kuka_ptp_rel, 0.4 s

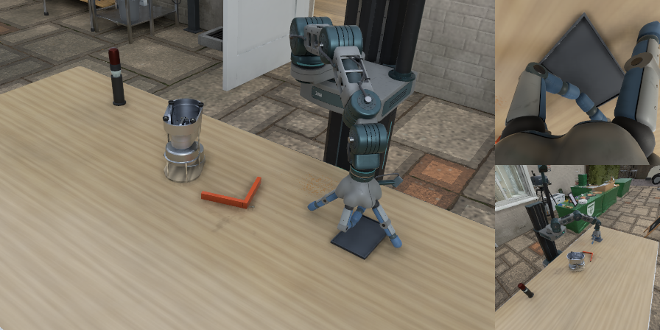R joints 13 -60 67 56 0 57 45, 577 334 13, 0 0 -100, 100 2 0, 0, tips 0 -9 128, 119 0 143, 0 9 128, -119 0 142. Torso joints 583. Base. Camera 1612 740 888, -68 -49 -54, -60 80 3

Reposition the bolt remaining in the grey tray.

PTP_REL {A1 4.25, A2 -7.95, A3 -4.13, A4 7.38, A5 0.03, A6 -3.36, A7 4.51}
SET_index({index_x 0.9, index_y 0.0, index_z -0.4})
SET_ring({ring_x -0.9, ring_y 0.0, ring_z -1.2})
